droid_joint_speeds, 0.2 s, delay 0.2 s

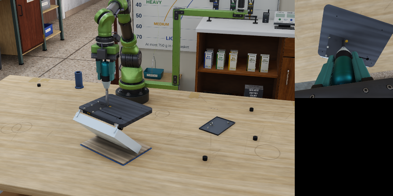R joints 0 20 7 73 -34 101 -25, 456 41 293, 6 0 -100, -1 100 0, 36. Camera 1824 575 840, -88 -24 -40, -26 97 -1

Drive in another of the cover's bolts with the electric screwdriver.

[0.00, 0.00, 0.00, 0.05, 0.03, -0.07, 0.03, 0.72]
